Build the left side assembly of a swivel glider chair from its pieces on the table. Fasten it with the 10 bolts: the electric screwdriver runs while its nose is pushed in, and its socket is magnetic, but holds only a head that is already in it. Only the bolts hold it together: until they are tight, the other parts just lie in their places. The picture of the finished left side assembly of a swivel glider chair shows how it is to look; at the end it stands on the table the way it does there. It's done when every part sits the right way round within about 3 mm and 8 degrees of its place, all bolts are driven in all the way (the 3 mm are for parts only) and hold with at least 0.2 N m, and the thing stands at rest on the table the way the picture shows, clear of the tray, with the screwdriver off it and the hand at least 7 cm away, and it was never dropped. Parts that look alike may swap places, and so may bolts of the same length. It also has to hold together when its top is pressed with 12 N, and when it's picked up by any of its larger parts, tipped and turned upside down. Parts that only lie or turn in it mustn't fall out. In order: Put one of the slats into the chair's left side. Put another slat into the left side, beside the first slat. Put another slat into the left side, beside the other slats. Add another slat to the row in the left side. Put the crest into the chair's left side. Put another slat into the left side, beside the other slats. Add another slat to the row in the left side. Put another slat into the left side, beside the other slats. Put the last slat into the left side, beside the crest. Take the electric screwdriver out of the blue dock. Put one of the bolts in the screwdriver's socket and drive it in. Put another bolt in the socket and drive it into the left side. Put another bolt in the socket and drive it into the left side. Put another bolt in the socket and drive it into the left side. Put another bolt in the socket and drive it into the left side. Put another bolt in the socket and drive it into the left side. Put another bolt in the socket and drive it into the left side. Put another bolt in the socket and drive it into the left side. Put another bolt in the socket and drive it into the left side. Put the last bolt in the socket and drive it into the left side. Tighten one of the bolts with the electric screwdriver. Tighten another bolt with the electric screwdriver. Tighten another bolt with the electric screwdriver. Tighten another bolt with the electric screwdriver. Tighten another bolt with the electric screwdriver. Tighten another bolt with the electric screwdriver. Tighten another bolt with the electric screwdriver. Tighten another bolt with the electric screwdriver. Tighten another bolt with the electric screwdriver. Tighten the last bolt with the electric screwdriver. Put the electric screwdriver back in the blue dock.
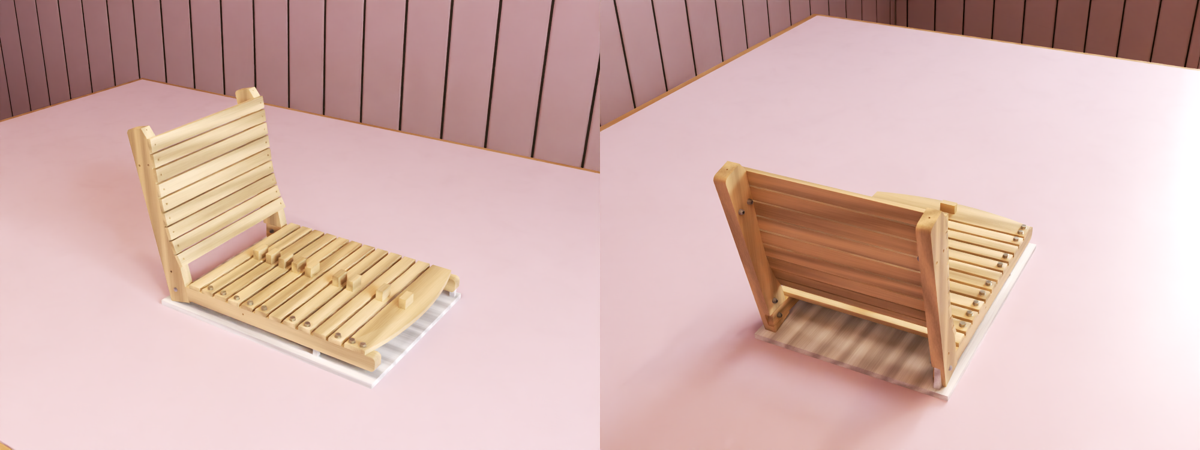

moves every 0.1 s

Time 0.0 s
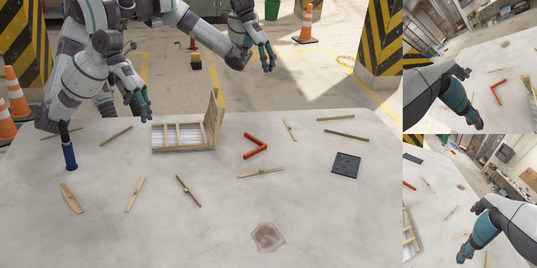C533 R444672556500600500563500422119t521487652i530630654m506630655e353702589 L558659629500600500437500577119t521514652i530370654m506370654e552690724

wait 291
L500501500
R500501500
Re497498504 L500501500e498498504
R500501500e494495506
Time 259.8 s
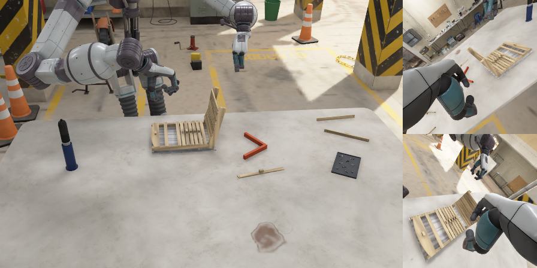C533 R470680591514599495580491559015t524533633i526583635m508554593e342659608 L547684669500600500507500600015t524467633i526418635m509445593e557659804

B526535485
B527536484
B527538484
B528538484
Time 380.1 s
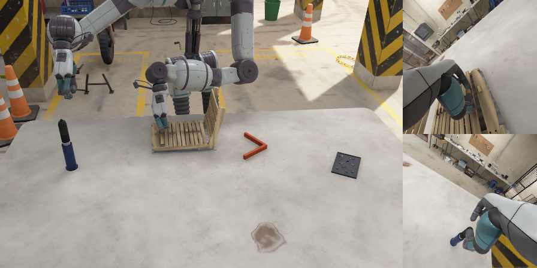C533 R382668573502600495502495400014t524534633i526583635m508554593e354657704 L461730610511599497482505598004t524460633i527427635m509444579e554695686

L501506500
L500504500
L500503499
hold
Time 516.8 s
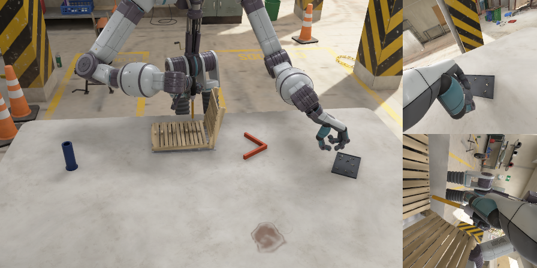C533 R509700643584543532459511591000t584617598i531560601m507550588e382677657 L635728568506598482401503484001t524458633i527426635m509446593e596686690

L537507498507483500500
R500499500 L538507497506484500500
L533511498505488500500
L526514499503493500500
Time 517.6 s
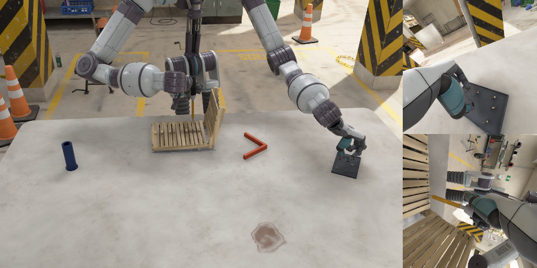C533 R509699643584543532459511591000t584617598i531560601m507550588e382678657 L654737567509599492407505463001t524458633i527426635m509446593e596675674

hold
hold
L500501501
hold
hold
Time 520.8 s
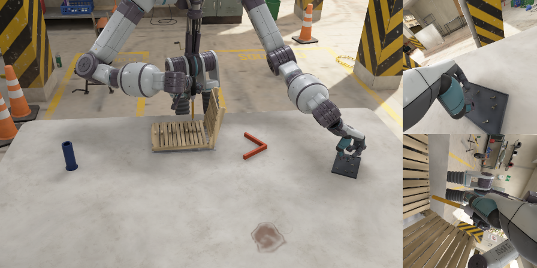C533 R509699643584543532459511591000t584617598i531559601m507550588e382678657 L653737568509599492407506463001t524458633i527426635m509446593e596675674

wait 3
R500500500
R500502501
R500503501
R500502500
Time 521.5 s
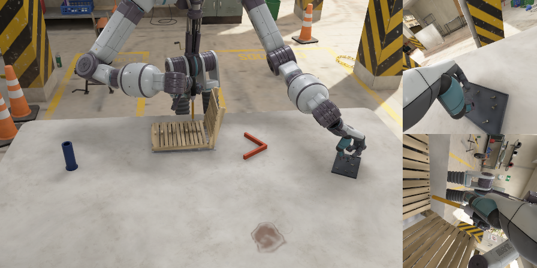C533 R509700643584543533459511591000t584617598i531559601m507550588e382678657 L653737568509599492407506463001t524458633i527426635m509446593e596675674

R499501500
R500501500
hold
hold
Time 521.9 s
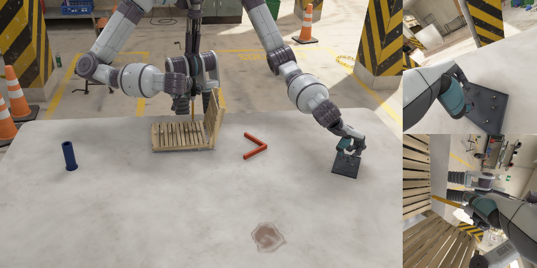C533 R509701643584543532459511591000t584617598i531559601m507550588e382678657 L653737568509599492407506463001t524458633i527426635m509446593e596675674

R500500499
hold
R500499500
R500499501
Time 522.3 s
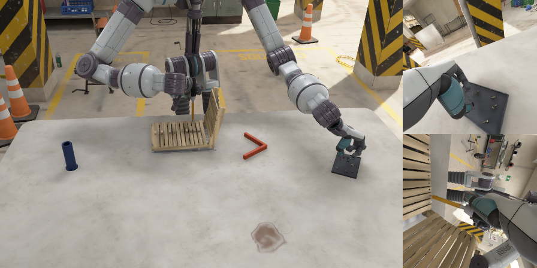C533 R509701643584543532459511591000t584617598i531559601m507550588e382678657 L653737568509599492407506463001t524458633i527426635m509446593e596675674

R499499501
hold
hold
R501500499
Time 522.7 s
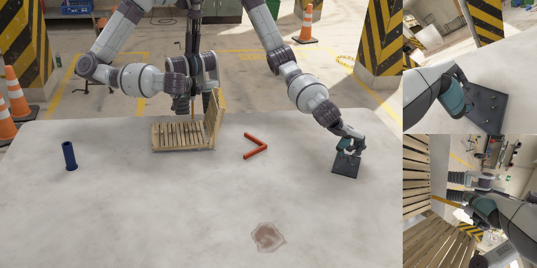C533 R509701643584543532459511591000t584617598i531559601m507550588e382678658 L653737568509599492407506463001t524458633i527426635m509446593e596675674

hold
R501500500
R500500501
hold
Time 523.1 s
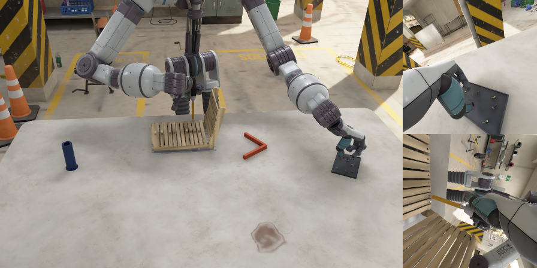C533 R509701643584543532459511591000t584617598i531559601m507550588e382678657 L654737568509599492407506463001t524458633i527426635m509446593e596675674

hold
R500501500
hold
R500501499
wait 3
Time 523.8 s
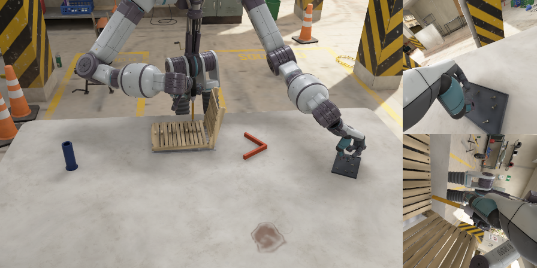C533 R509701643584544532459511591000t584617598i531559601m507550588e382678657 L653737568509599492407506463001t524458633i527426635m509446593e596675674

hold
hold
hold
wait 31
R499501500
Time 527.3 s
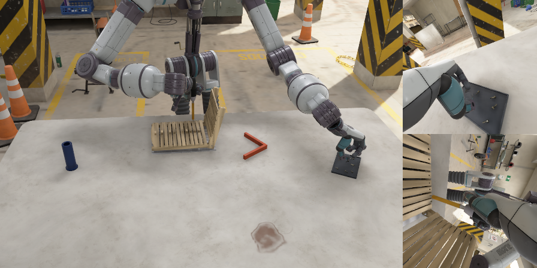C533 R509701643584543532459511591000t584617598i531559601m507550588e382678657 L653737568509599492407506463001t524458633i527426635m509446593e596675674

R499502500
R500502500
R500501500
R499501500
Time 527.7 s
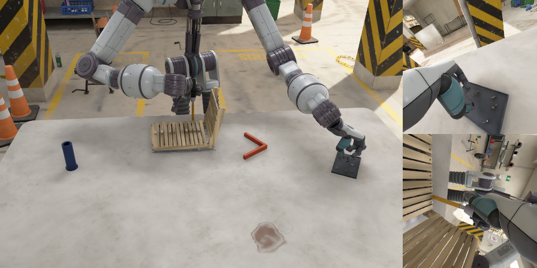C533 R509702643584543533459511591000t584617598i531559601m507550588e382678658 L653737568509599492407506463001t524458633i527426635m509446593e596675674

R499501500
R500500500
R501500500
R500500500
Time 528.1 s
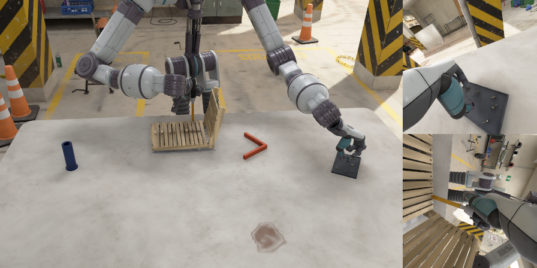C533 R509703643584543532459512591000t585617598i531559601m507550588e382678658 L653737568509599492407506463001t524458633i527426635m509446593e596675674

hold
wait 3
R499500500
hold
R500501500
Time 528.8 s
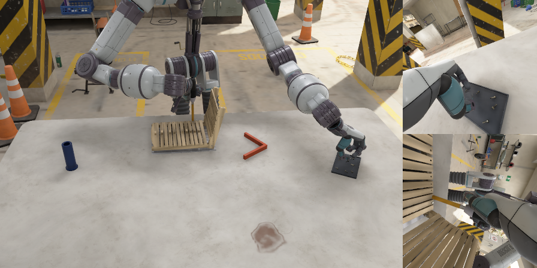C533 R509703643584543532459512591000t584617598i531559601m507550588e382678658 L654737568509599492407506463001t524458633i527426635m509446593e596675674

hold
hold
hold
hold
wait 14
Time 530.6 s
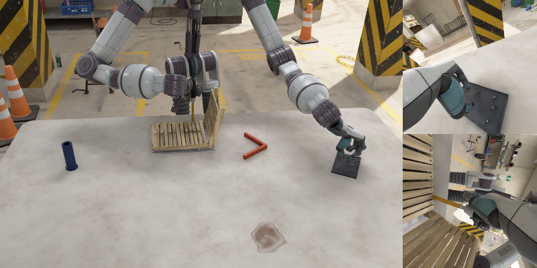C533 R509703643584544532459512590000t584617598i531559601m507550588e382678658 L653737568509599492407506463001t524458633i527426635m509446593e596675674

hold
hold
hold
hold
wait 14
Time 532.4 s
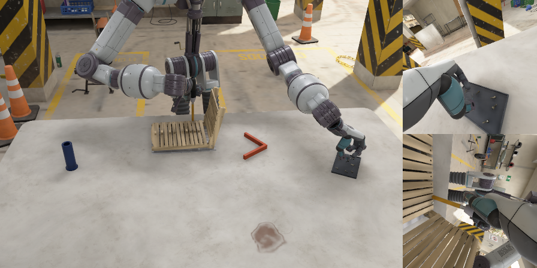C533 R509703643584544532459512590000t584617598i531559601m507550588e382678658 L653737568509599492407506463001t524458633i527426635m509446593e596675674

hold
hold
hold
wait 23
L501500499
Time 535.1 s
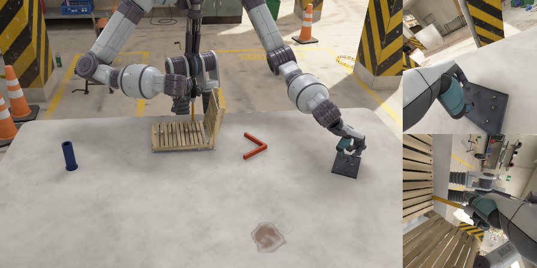C533 R509703643584544532459512590000t584617598i531559601m507550588e382678658 L654737568509599492407506463001t524458633i527426635m509446593e596675674

R500502500 L502502497500503500500e505497500
L502504494500505500500
R500503501 L502507494500504501500
R500504501 L501508494
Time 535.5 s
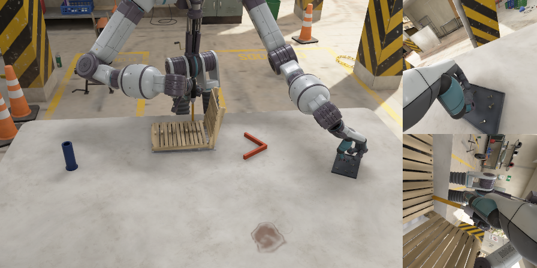C533 R509703643584544532459512590000t584617598i531559601m507550588e382678658 L654739565508599492405505468001t524458633i527426635m509446593e597674673

L501506495
L501505496
R500503500 L501506498
L501506500
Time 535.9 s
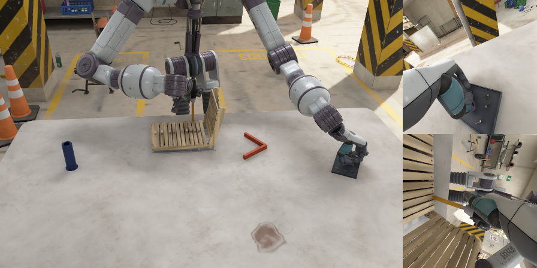C533 R509704643584544532459512590000t584617598i531559601m507550588e382678658 L655742564508599492405505468001t524458633i527426635m509446593e596672671

L500505500
R500502499 L500504500
hold
hold
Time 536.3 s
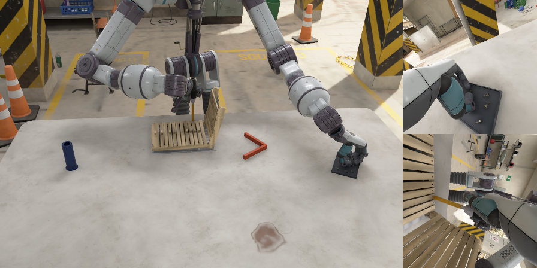C533 R509704643584544532459512590000t584617598i531559601m507550588e382678657 L655743564508599491405505468001t524457632i527426635m509446593e596672671

Lt500498501i500502501
Lt500495501i500504501
Li500505500
Lt500496500i501506499
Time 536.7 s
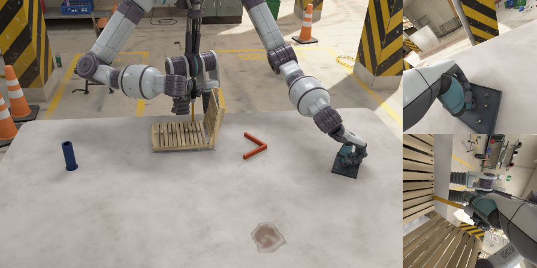C533 R509704643584544532459511590000t584617598i531559601m507550588e382678657 L655743564508599491405505468000t524453633i527430636m509446593e596672671

Lt500497500i501505500
Lt500497500i500504500
Lt500497500i500502500
Lt500500499i500502499
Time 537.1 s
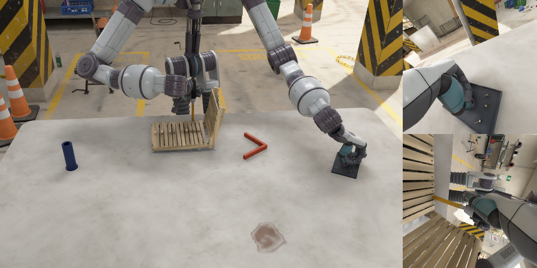C533 R509704643584544532459511590000t584617598i531559601m507550588e382678657 L655743564508599491405505468000t524450633i528434636m509446593e596672671

Lt501497498i501504498m500500498
Lt501498499m500501496
hold
Lm500500496
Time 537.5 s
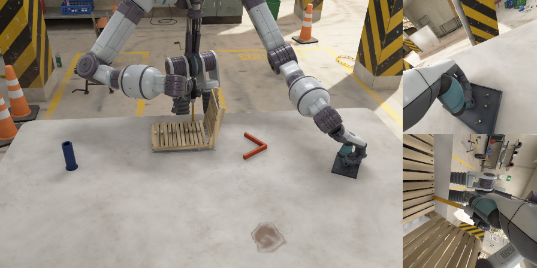C533 R509704643584544532459511590000t584617598i531559601m507550588e382678658 L655743564508599491405505468000t524451633i528435635m509447589e596672671

L500500499m500500497
L500499499m500499497
L500496499m500499497
L501493500
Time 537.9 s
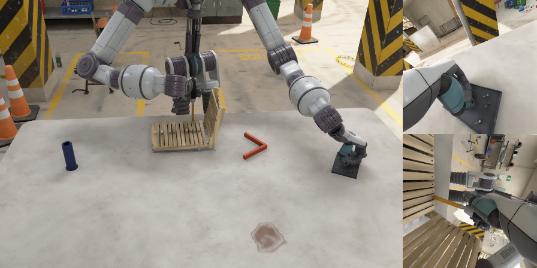C533 R509704643584544532459511591000t584617598i531559601m507550588e382678658 L655741564508599491405505468000t524451633i528435635m509445585e596672671

L501491500
L500491500
L500490500
L500491501
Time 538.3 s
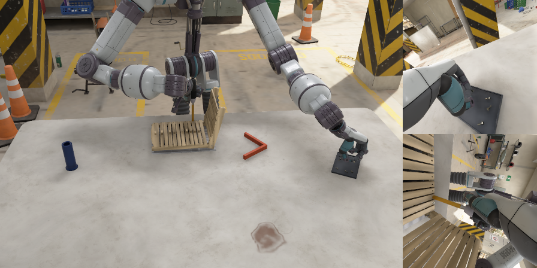C533 R509704643584544532459511591000t584617598i531559601m507550588e382678658 L655738564508599491405505468000t524451633i528435635m509445584e597672672

L500493501
hold
L500499500
hold
hold
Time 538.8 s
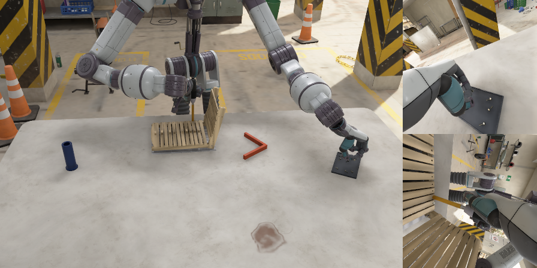C533 R509704643584544532459511591000t584617598i531559601m507550588e382678658 L655736564508599491405505468000t524451633i528435635m509445584e598673672

hold
Lt501497499
hold
hold
hold
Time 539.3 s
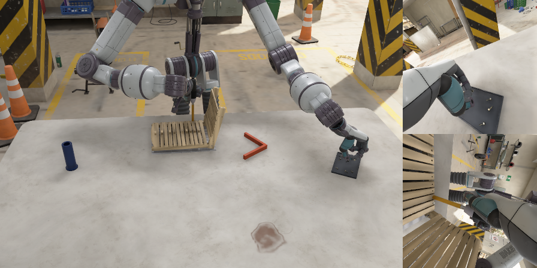C533 R509704643584544532459511591000t584617598i531559601m507550588e382678658 L655736564508599491405505468000t524451633i528435635m509445584e598673672

hold
hold
hold
hold
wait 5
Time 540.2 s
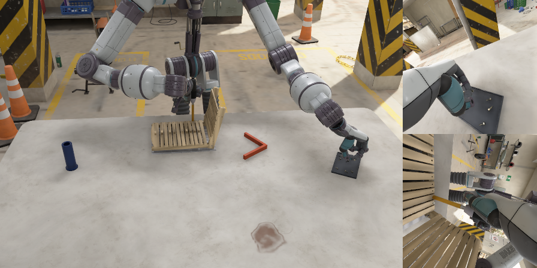C533 R509704643584544532459511591000t584617598i531559601m507550588e382678658 L655736564508599491405505468000t524451633i528435635m509445584e598673672

hold
hold
hold
hold
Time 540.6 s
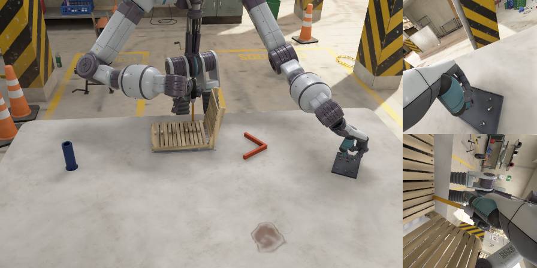C533 R509704643584544532459511591000t584617598i531559601m507550588e382678658 L655736564508599491405505468000t524451633i528435635m509445584e598673672

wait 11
L496498500500501500500
R500500500 L488494501499504501500
R497498501500500497500 L478492502498508503500
R492497503499500493500e490499515 L469492502497511505500
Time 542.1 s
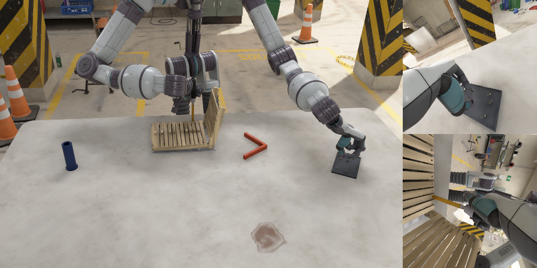C533 R509703643584543532459512591000t584617598i531559601m507550588e382678658 L650734565506599490404503474000t524451633i528435635m509445584e597676677

R486498504498500488500 L463494502496514507500
R482498504497500485500 L461496502495516508500e500519528
R480499504497500484500 L462498503495516508500
R480500504497500484500 L465499503495516508500
